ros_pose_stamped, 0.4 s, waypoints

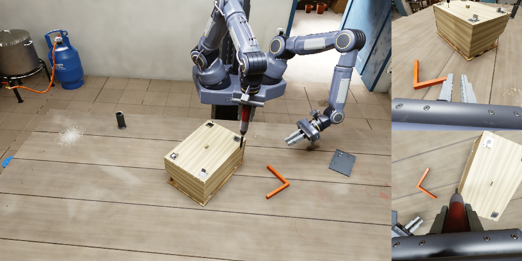R 532 -142 356, -1 0 -100, -42 -91 0, 32. L 475 109 133, 10 -87 -48, -99 -7 -8, 14. Base. Camera 1309 -476 1033, -73 14 -67, 18 98 1
right_pose: {position: {x: 0.5323, y: -0.1421, z: 0.3563}, orientation: {x: -0.976, y: 0.217, z: 0.004, w: 0.002}}
right_gripper: {position: 0.0316}
left_pose: {position: {x: 0.4752, y: 0.1093, z: 0.1333}, orientation: {x: 0.618, y: -0.600, z: 0.394, w: 0.320}}
left_gripper: {position: 0.0138}
base: {forward: 0.0000, left: 0.0000, turn_left: 0.000}

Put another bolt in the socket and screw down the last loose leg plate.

right_pose: {position: {x: 0.5749, y: -0.2237, z: 0.3549}, orientation: {x: -0.976, y: 0.217, z: 0.003, w: 0.002}}
right_gripper: {position: 0.0216}
left_pose: {position: {x: 0.4867, y: 0.2112, z: 0.1084}, orientation: {x: 0.650, y: -0.695, z: 0.259, w: 0.166}}
left_gripper: {position: 0.0117}
